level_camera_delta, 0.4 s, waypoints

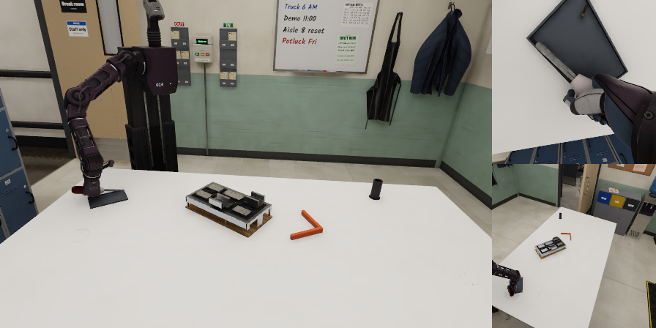R -657 649 1140, -58 50 64, 23 86 -47, 0, tips 30 53 87, 17 29 60, 5 27 60, -7 24 57, -18 24 54. Base. Camera 671, 1 41 91, 100 -2 0

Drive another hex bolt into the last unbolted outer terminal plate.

R500499502503501504500t498502499i502509485m500510489r499512489l499510483 B500500500
